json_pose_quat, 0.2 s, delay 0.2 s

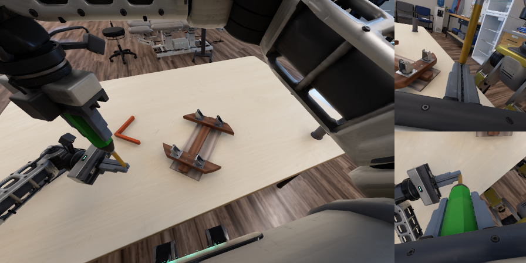R 340 130 303, 0 0 -100, -47 -88 0, 33. L 344 138 142, -40 -91 -1, -91 40 1, 1. Base. Head -15 50. Camera 114 -20 519, 62 -17 -77, -26 -97 0
{"right": {"position": [0.340, 0.130, 0.303], "rotation": [0.002, -0.971, 0.240, -0.001], "gripper": 0.033}, "left": {"position": [0.344, 0.138, 0.142], "rotation": [0.592, 0.389, -0.593, 0.383], "gripper": 0.001}, "base": [0.000, 0.000, 0.000], "head": [-0.262, 0.874]}

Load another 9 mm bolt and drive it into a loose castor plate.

{"right": {"position": [0.340, 0.130, 0.301], "rotation": [0.002, -1.000, 0.000, 0.000], "gripper": 0.023}, "left": {"position": [0.344, 0.138, 0.145], "rotation": [0.593, 0.387, -0.592, 0.385], "gripper": 0.000}}
